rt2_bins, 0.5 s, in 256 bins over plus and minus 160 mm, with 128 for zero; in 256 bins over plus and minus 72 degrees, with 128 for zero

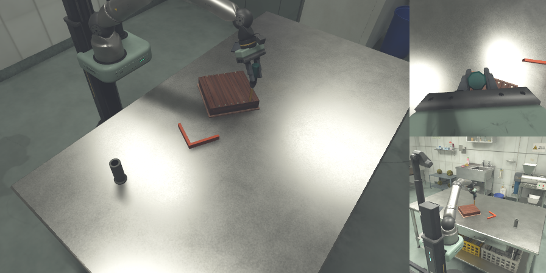R 778 179 187, 48 -12 -87, -24 -97 0, 28. Base. Camera 1251 -703 933, -42 51 -75, 76 64 0

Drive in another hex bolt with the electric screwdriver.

0 128 128 128 128 128 128 255 128 128 128
